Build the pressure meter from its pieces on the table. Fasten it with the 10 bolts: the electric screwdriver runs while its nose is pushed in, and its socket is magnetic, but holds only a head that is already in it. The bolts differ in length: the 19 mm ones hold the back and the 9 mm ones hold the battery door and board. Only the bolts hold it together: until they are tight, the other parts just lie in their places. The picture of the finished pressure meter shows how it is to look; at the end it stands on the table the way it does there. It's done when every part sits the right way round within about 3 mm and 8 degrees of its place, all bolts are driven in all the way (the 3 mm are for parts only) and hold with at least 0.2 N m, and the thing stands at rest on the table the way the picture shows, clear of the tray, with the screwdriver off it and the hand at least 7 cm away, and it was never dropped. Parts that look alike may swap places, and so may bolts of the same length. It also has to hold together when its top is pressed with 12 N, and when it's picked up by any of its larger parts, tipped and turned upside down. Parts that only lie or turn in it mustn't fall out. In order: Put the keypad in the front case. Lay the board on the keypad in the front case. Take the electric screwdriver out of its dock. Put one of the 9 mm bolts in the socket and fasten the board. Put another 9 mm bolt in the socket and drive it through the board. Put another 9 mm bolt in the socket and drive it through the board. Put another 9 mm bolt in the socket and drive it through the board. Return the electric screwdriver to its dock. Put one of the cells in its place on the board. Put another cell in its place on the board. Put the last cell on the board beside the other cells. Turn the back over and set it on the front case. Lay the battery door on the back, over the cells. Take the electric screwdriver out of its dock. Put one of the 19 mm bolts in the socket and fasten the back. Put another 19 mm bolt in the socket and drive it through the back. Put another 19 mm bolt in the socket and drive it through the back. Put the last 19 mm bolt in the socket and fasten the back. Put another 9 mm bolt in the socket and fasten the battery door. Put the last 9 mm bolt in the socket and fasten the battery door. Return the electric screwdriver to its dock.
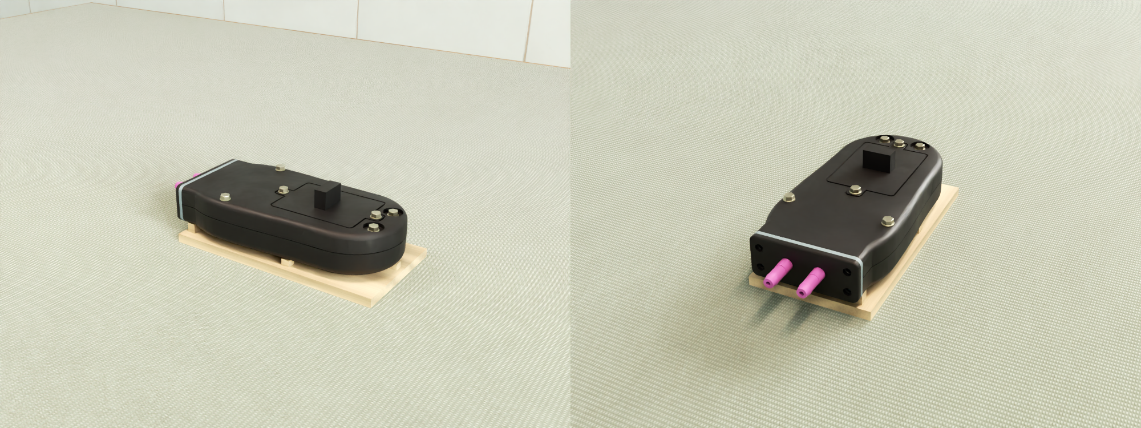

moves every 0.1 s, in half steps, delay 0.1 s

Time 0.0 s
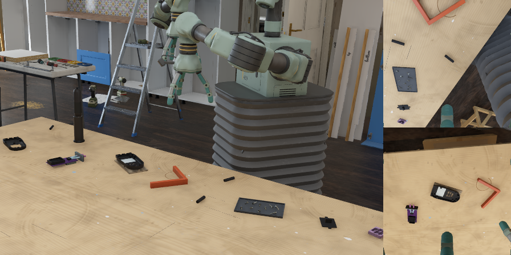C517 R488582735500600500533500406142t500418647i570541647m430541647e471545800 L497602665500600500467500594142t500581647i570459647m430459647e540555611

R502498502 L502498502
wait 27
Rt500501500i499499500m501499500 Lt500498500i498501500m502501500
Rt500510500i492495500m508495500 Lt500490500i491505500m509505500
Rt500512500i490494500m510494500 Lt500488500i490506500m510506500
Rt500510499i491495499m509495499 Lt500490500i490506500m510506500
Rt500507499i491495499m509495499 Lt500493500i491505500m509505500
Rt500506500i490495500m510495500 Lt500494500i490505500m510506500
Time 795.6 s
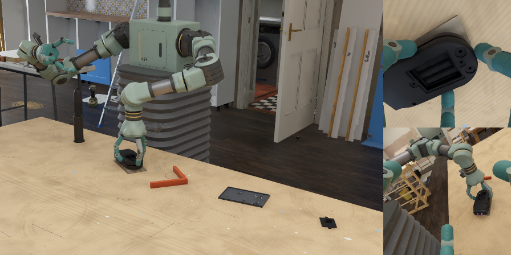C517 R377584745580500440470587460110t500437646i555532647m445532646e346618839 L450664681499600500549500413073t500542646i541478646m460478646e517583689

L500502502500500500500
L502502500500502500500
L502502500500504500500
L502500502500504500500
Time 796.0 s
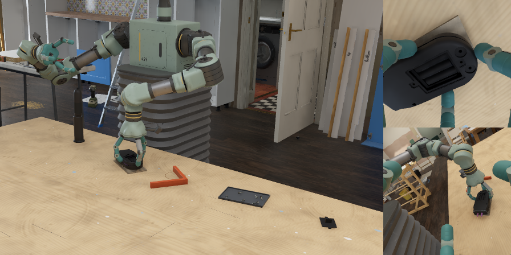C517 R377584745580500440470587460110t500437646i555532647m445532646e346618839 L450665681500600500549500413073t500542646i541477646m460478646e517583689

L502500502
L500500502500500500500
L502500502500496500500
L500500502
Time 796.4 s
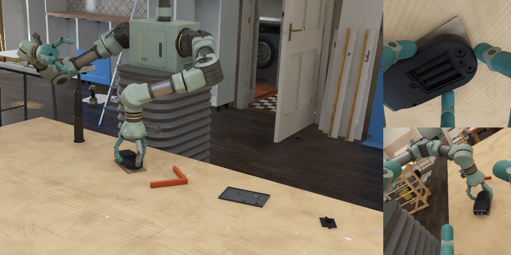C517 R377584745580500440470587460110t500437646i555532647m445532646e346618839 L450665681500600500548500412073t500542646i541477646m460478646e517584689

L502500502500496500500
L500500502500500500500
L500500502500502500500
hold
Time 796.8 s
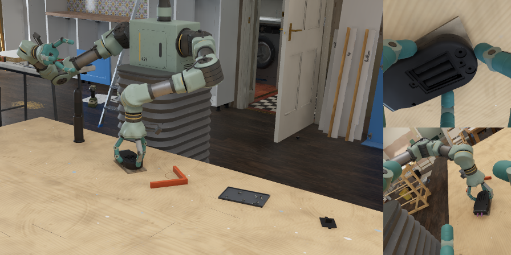C517 R377584745580500440470587460110t500437646i555532647m445532646e346618839 L450666681500600500549500413073t500542646i541478646m460478646e517584689

L502502502i487502498
hold
L502502502
hold
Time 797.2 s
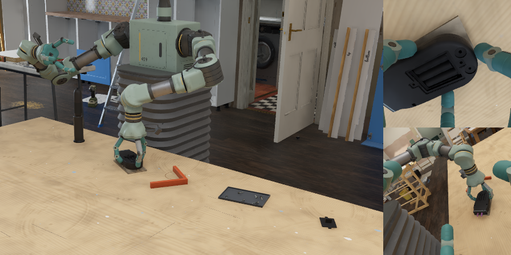C517 R377584745580500440470587460110t500437646i555532647m445532646e346618839 L450666681500600500548500412071t500541646i539478646m461478646e517584689

Lt500494499i488506498m512506498
L500500502m512506499
hold
hold
Lm512504498
hold
hold
Lm512503498
hold
hold
hold
hold
hold
Li487504498
hold
Lm512502498
hold
hold
hold
Li487504499m513503498
hold
hold
Lt500496499
hold
hold
Lt500496500m513502498
hold
hold
hold
hold
hold
Li487503498
hold
hold
hold
hold
hold
Lt500497499
hold
Li486503498
hold
hold
hold
hold
hold
hold
hold
hold
hold
Lt500497500
hold
hold
hold
hold
hold
hold
hold
hold
hold
hold
Li486502498
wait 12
Lt500499500i492501499m507501499
Lt500499500i499500500m501500500
Lt500501500i501499500m499499500
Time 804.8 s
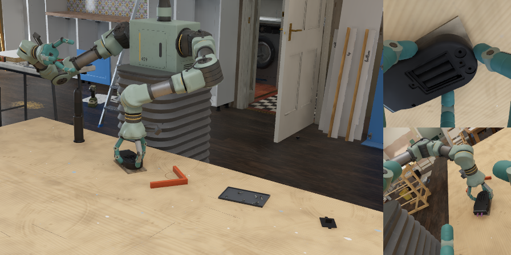C517 R377584745580500440470587460110t500437646i555532647m445532646e346618839 L450666681500600500548500412072t500541646i541478646m461479646e516584689

Lt500503500i502499500m498499500
Lt500504500i503498500m497498500
Lt500509500i505496500m495496500
Lt500512500i508495500m492495500
Lt500510500i505496500m494495500
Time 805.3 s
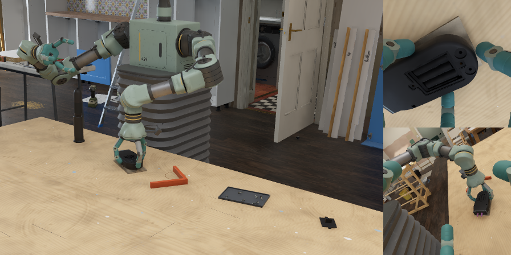C517 R377584745580500440470587460110t500437646i555532647m445532646e346618839 L450666681500600500548500412083t500548646i545475646m457476646e516584689

Lm496497500
hold
L502492502
L502482502
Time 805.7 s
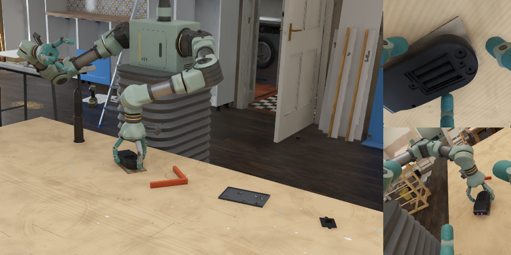C517 R377584745580500440470587460110t500437646i555532647m445532646e346618839 L450666681500600500548500412095t500556646i548472646m452472646e517584689

L502468502
L502456502
L503450504
L500450502
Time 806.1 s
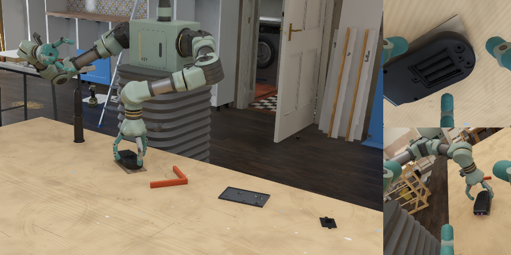C517 R377584745580500440470587460110t500437646i555532647m445532646e346618839 L450661681500600500548500412095t500556646i548472646m452472646e518581689

L501460504
hold
L502486502
hold
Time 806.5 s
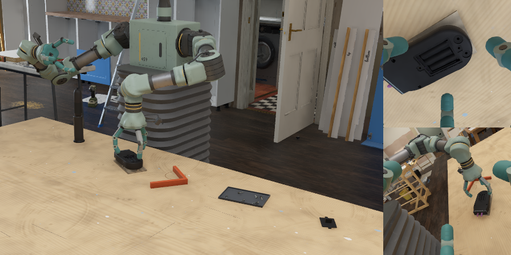C517 R377584745580500440470587460110t500437646i555532647m445532646e346618839 L450657682500600500548500412095t500556646i548472646m452472646e518579689

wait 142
L500496502
R501484504 L500490502
R501466504 L500484502
R501442504 L500478502
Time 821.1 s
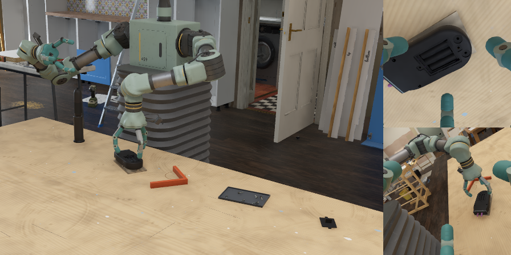C517 R376583745580500440470587460110t500437646i555532647m445532646e345617839 L450656681500600500548500412095t500556646i548472646m452472646e518578689

R501426504 L502476502
R502424502
R502434502 L502488502
R502454502
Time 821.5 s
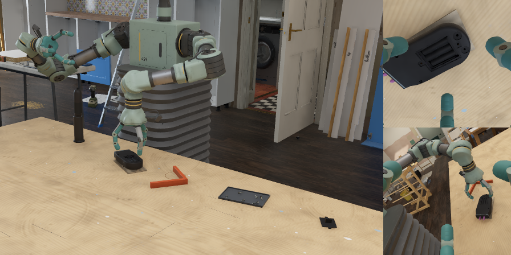C517 R376573745580500440470587460110t500437646i555532647m445532646e343612836 L450653681500600500548500412095t500556646i548472646m452472646e519577689

hold
hold
hold
hold
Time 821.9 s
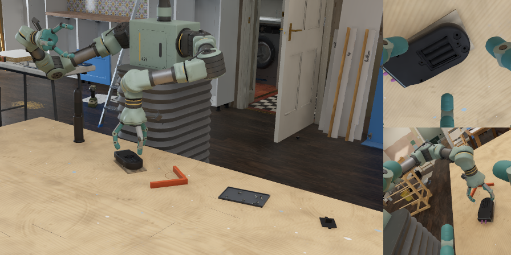C517 R376569745580500440470587460110t500437646i555532647m445532646e342610835 L450653681500600500548500412095t500556646i548472646m452472646e519577689

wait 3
B500502500
B500507500
B500515500
B500523500
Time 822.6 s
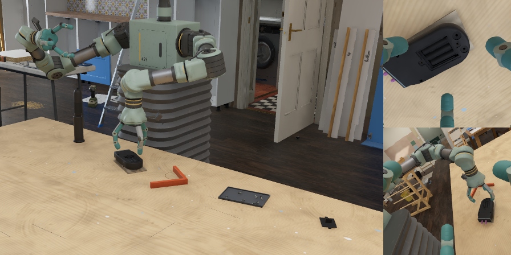C517 R377569744580499440471587460110t500437646i555532647m445532646e344610834 L451653681500600500548500412095t500556646i548472646m452472646e521577687

B500530500
B500537501
B500544501
B499550500
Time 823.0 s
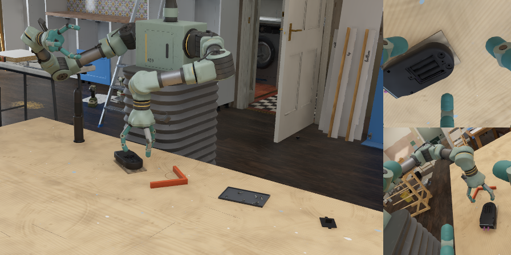C517 R388569736580500441470587460110t500437646i555532647m445532646e355610825 L462653673500600500549500413095t500556646i548472646m452472646e532577679

B499555500
B500560501
B500565501
B500569500
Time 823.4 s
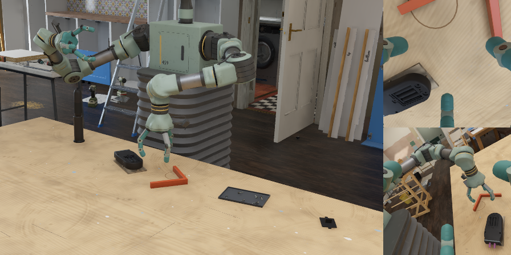C517 R406569723580500441471587460110t500437646i555532647m445532646e374610811 L480653660500600500549500413095t500556646i548472646m452472646e551577665

B500572500
B500575501
B499576501
B499577501
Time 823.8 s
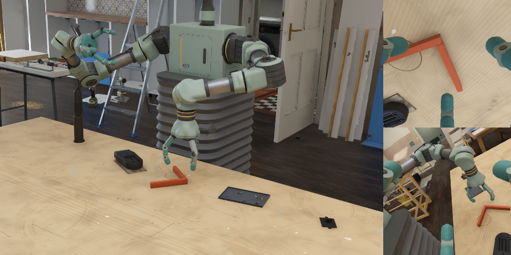C517 R432569703580500441471587460110t500437646i555532647m445532646e398610793 L507653640500600500549500413095t500556646i548472646m452472646e575577647

B500578501
B500578501
B500576501
B499574501
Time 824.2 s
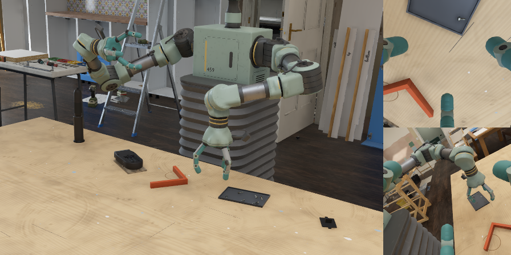C517 R455569686581500441471587460110t500437646i555532647m445532646e423610775 L529653623500600500549500413095t500556646i548472646m452472646e600577629

B499572500
B499568500
B500564501
B500559501
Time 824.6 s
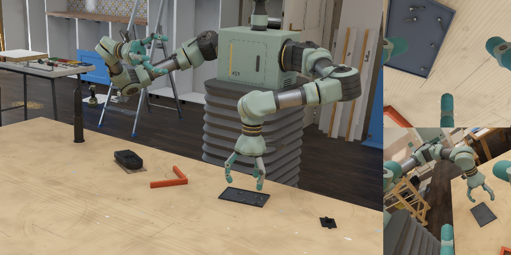C517 R478569670581500441470587460110t500437646i555532647m445532646e445610758 L552653607499600500549501413095t500556646i548472646m452472646e623577613

B500554500
B500548500
B500542501
B500536501
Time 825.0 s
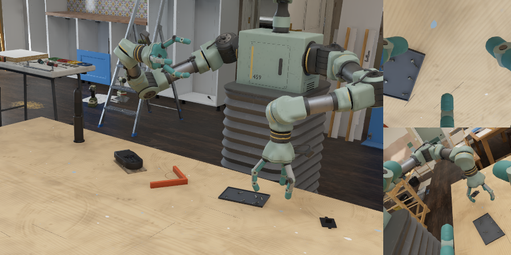C517 R495569657581500441471587460110t500437646i555532647m445532646e461610746 L569653594499600500549501413095t500556646i548472646m452472646e639577601

B500529500
R499498504 B500522500
B500514500
hold
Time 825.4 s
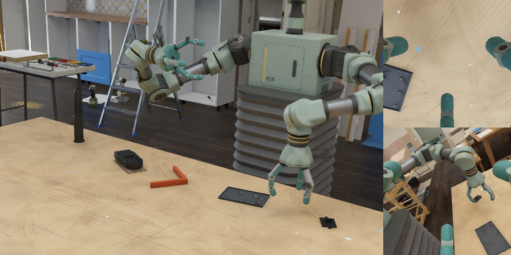C517 R504569650581500441471587460110t500437646i555532647m445532646e469610740 L579653587499600500549501413095t500556646i548472646m452472646e647577595

hold
hold
hold
hold
